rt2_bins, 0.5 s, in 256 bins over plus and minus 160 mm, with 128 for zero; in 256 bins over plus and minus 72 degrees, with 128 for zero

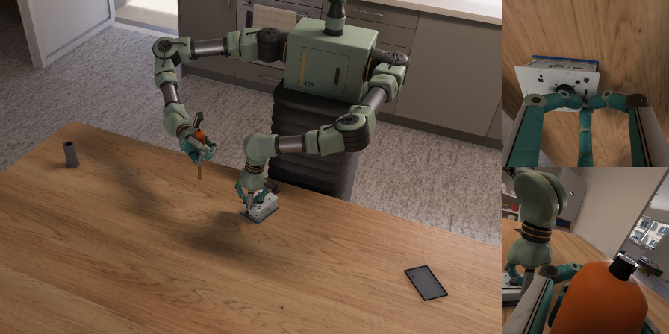R 515 -239 218, 62 79 3, 78 -61 -13, 0, tips 0 0 136, -15 -16 80, 1 -1 85. L 477 -105 49, -2 -6 -100, 96 27 -3, 11, tips 0 14 133, 12 -6 132, -11 -6 132. Base. Camera 1637 313 1158, -74 -27 -61, -37 93 4

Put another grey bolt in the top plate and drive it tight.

0 128 128 128 128 128 128 250 128 128 128 128 128 127 127 128 128 128 127 139 128 128 128 208 128 133 128 132 125 128 123 125 128 128 128 128
